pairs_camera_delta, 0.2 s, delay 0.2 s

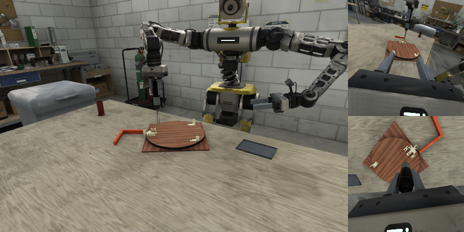R -83 -113 961, 4 93 37, -87 -15 47, 31. L 352 -51 902, -96 10 25, 19 -37 91, 60. Base. Camera 481, -4 -93 -37

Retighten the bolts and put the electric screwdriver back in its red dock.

R: position x=-26 y=+15 z=-5 rotation rx=-0.2 ry=-0.1 rz=+0.1 grip=-10 | L: position x=+0 y=+0 z=+0 rotation rx=-0.1 ry=+0.1 rz=+0.2 | base forward=+0 left=+0 turn_left=+0.0
